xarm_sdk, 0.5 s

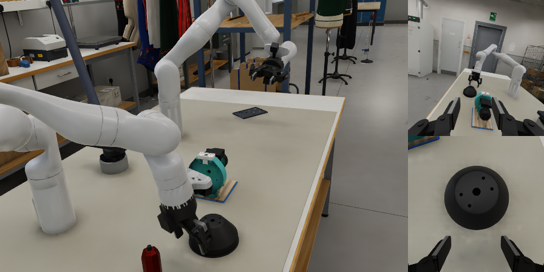R 478 -308 50, 6 20 -98, 95 -31 -1, 80. L 489 251 302, 1 -100 -9, -98 -2 18, 54. Camera 821 -890 605, -41 82 -39, 90 42 -6
right.set_servo_cartesian([478.2, -308.3, 50.2, -179.6, -12.1, 71.8])
right.set_gripper_position(801)
left.set_servo_cartesian([488.9, 251.3, 302.1, 116.1, -78.3, -25.2])
left.set_gripper_position(537)

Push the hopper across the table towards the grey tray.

right.set_servo_cartesian([490.2, -277.4, 21.1, -179.7, -12.1, 71.8])
left.set_servo_cartesian([456.4, 315.7, 218.0, 159.7, -50.8, -62.6])
left.set_gripper_position(139)
